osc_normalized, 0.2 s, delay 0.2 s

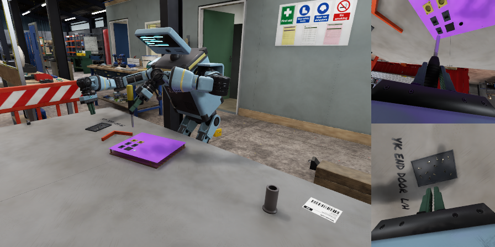R 596 -335 96, -7 20 -98, 95 31 0, 6. L 609 199 232, 65 -27 -71, 38 93 0, 30. Base. Camera 1184 1174 523, -66 -68 -32, -71 70 0

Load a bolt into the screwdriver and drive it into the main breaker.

[-0.064, 0.022, -0.050, -0.073, -0.038, 0.105, 0.85, 0.000, 0.000, 0.000, 0.000, 0.000, 0.000, 0.99, 0.000, 0.000, 0.000]
